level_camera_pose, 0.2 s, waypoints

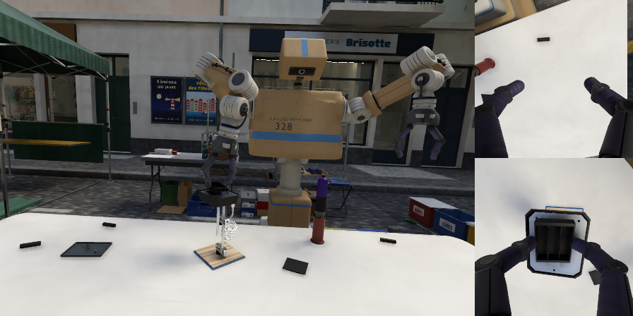R -55 185 717, -19 98 2, 78 14 61, 41, tips 0 -29 146, 0 29 146. L 596 76 784, 0 100 0, 95 0 -30, 77, tips 0 47 146, 0 -46 146. Base. Camera 409, 1 14 99, 100 -4 0
R486546429481598502578514561041t500500500i500500500 L649519446500600500595500470077t500500500i500500500 B500500500

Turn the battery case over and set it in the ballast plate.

R486547429481598502578514561027t500520494i500471491 Li500499500
